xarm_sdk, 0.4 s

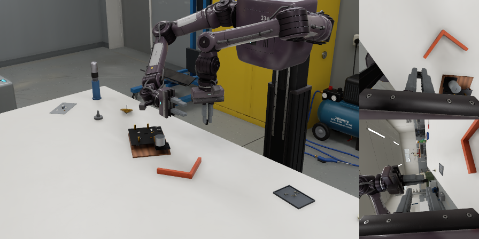R 484 -59 186, 0 100 0, 0 0 -100, 30. L 475 62 180, -1 1 -100, 86 -51 -1, 9. Base. Camera 1552 1134 842, -61 -69 -40, -75 66 -1
right.set_servo_cartesian([484.0, -59.2, 185.8, -90.0, 0.3, -0.1])
right.set_gripper_position(232)
left.set_servo_cartesian([475.4, 61.7, 179.7, -179.5, -0.1, 59.1])
left.set_gripper_position(68)
base.move(0.0, 0.0, 0.0)

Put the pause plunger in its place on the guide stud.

right.set_servo_cartesian([484.0, -58.6, 185.3, -89.9, 0.3, -0.3])
left.set_servo_cartesian([482.2, 21.5, 196.0, -179.7, 0.0, 85.8])
left.set_gripper_position(0)
